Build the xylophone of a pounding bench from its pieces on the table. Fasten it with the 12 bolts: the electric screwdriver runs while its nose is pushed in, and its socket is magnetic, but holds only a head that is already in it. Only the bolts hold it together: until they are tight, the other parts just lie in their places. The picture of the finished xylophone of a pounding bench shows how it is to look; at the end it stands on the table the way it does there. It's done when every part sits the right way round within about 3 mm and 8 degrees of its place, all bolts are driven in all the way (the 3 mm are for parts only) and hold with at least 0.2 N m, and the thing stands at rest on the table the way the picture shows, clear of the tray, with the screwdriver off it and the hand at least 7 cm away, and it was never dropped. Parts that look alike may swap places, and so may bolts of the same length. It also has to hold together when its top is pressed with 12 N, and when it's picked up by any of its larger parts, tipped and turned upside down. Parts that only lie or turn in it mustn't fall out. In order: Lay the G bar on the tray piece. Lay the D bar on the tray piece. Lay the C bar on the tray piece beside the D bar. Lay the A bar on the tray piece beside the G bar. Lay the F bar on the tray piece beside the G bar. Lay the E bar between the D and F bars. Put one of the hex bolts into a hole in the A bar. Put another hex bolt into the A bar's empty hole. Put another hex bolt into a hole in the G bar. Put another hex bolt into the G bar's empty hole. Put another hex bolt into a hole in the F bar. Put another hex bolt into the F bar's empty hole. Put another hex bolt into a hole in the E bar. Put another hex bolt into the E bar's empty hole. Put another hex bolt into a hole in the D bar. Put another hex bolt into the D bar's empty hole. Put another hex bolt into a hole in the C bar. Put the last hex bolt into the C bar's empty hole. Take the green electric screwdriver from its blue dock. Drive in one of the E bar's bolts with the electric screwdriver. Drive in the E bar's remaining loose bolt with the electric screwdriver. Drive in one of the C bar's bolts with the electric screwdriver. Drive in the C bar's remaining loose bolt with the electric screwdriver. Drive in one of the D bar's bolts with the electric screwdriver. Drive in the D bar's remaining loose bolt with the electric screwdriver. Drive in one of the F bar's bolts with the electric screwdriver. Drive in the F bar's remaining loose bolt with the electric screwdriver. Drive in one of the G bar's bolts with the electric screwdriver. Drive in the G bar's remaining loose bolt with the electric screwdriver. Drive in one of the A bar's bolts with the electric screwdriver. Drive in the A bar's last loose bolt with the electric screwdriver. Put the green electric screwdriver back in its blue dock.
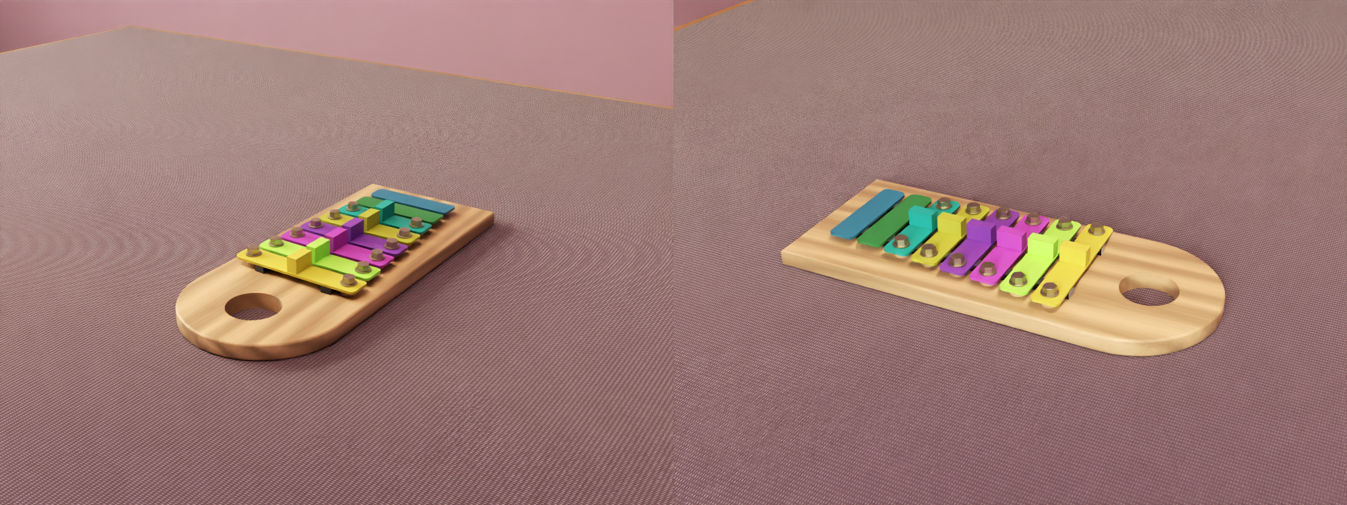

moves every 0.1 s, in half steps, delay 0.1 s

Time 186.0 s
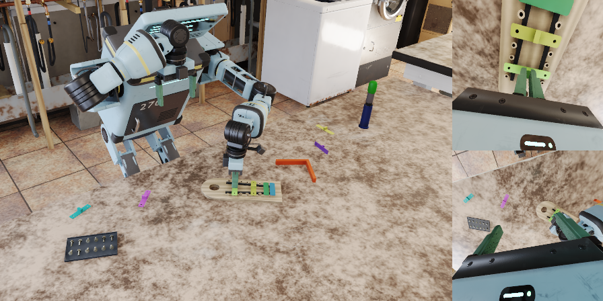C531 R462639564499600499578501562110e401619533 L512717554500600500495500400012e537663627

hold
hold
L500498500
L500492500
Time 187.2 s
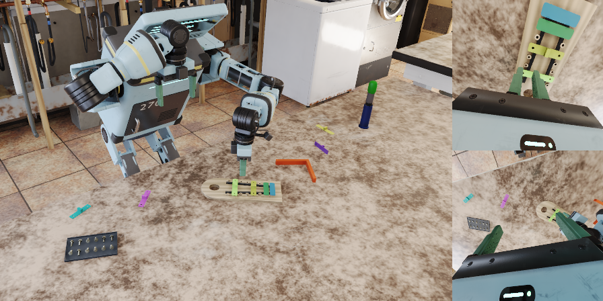C531 R462639564499600499578501562110e401619533 L521708566500600499501499400020e548659639

L564494576502488500500
L566496576502488500500e546496583
L568494577500488500500
L569494573500488500500
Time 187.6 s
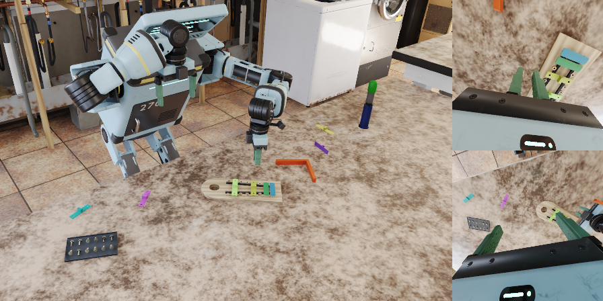C531 R462639564499600499578501562110e401620533 L536706583500600499510499401020e558659656

L569496571502488500500
L569496571502488500500
L569496573502488500500e518490582
L566496574500488500500
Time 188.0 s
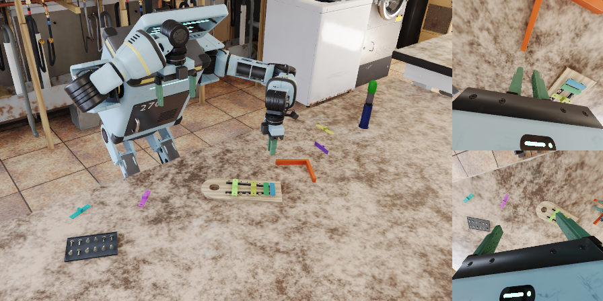C531 R462639564499600499578501562110e401619533 L550705598500600500519500402020e563658674

L568496577500488500500
L566500574500488500500
L565500572500488500500
L566502574502488500500e498488573
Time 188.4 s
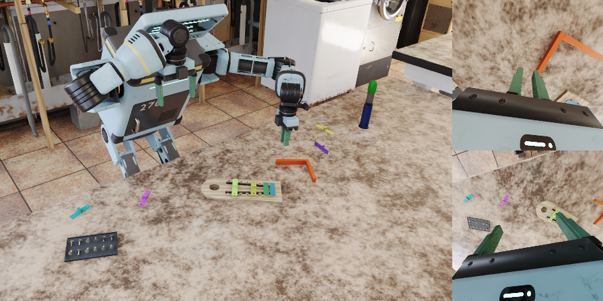C531 R462639564499600499578501562110e401619533 L565705615500600499528499404020e564657692

L570504575502488500500
L571506573500488500500
L569508571500488500500
L567508570500488500500
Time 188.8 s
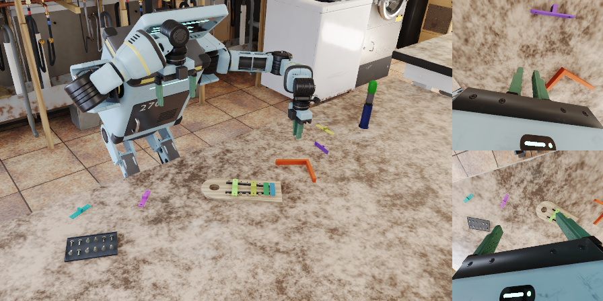C531 R462639564499600499578501562110e401619533 L580706631500600500536500407020e562655706

L563506572500488500500
L562506574500488500500
L562506574500488500500
L564508574502488498500
